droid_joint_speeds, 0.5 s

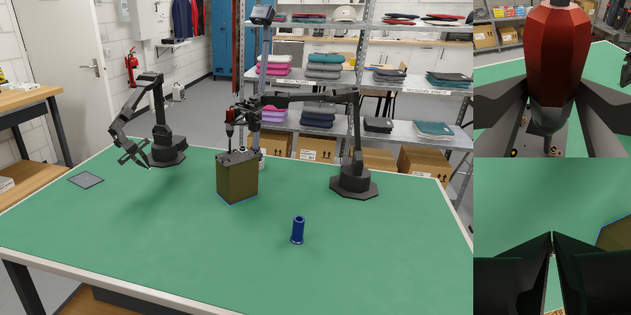R joints -4 -1 121 36 74 115, 353 -375 875, -11 57 -81, -70 54 47, 2. L joints 85 11 84 -74 56 -94, 264 -40 1082, 83 -47 -29, -49 -87 1, 33. Camera 1341 318 1507, -85 -26 -45, -29 96 0

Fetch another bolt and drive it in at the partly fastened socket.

[0.45, -0.05, 0.03, 0.53, -0.06, -0.50, 1.00, 0.00, 0.00, 0.00, 0.00, 0.00, 0.00, 0.66]
